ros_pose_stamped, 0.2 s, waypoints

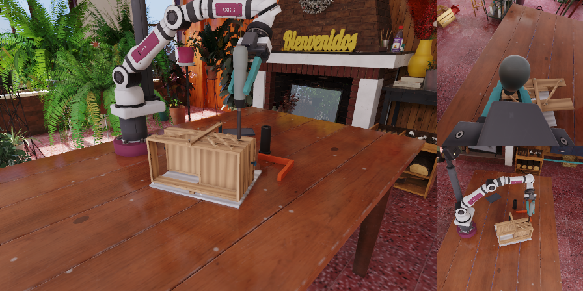R 527 35 296, 16 -62 -77, -97 -26 0, 29. Camera 954 -446 395, -67 65 -36, 69 72 -1
pose: {position: {x: 0.5265, y: 0.0351, z: 0.2961}, orientation: {x: 0.745, y: -0.572, z: 0.271, w: 0.209}}
gripper: {position: 0.0293}

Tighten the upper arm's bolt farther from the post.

pose: {position: {x: 0.5261, y: 0.0340, z: 0.2910}, orientation: {x: 0.746, y: -0.570, z: 0.269, w: 0.214}}
gripper: {position: 0.0003}
